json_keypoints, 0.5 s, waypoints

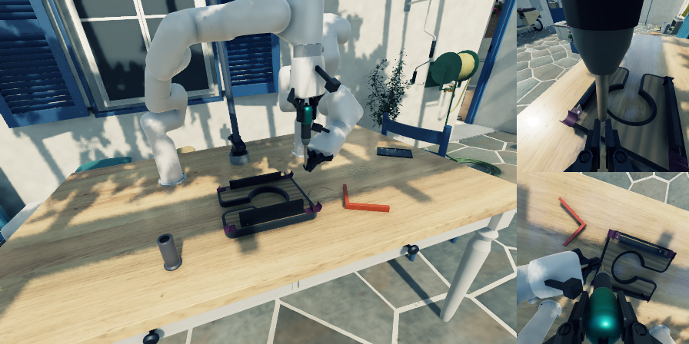R 445 141 317, 0 0 -100, 28 -96 0, 36. L 434 166 136, 32 -81 -49, -93 -37 0, 6. Camera 1072 -184 487, -86 22 -46, 29 95 -8
{"right": {"points": [445.2, 141.8, 436.9, 437.6, 168.3, 316.8, 453.1, 114.3, 317.0]}, "left": {"points": [395.4, 262.8, 195.8, 422.0, 161.1, 136.5, 446.3, 170.8, 136.4]}}

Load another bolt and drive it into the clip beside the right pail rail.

{"right": {"points": [445.0, 138.6, 438.0, 442.7, 147.6, 317.9, 448.2, 128.4, 318.1]}, "left": {"points": [393.0, 279.0, 202.3, 417.5, 177.6, 141.2, 445.0, 188.5, 141.3]}}
